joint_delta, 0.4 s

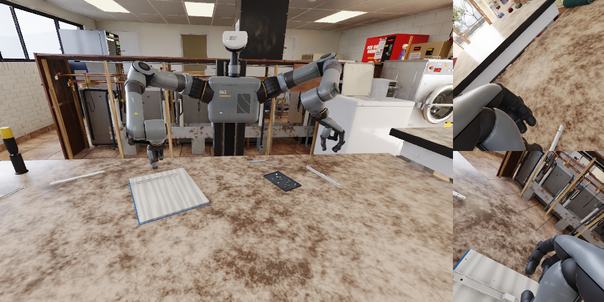R joints 95 78 -121 86 -68 95 2, 436 -389 831, 0 -4 -100, -97 -23 0, 11, tips 17 27 108, 26 65 109, 6 44 75, -13 40 66. L joints 119 85 -123 107 -101 86 -64, 506 355 931, 0 0 -100, -22 -98 0, 26, tips 17 -26 124, 25 -68 125, 6 -68 125, -13 -41 66. Torso joints 559. Base. Camera 1273 -173 1245, -92 11 -38, 10 99 2

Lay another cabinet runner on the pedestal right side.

R500500500500500500500501t500499500i500500500m500500499r500500500 L378427489382559505689499t500500500i500500500r500500500
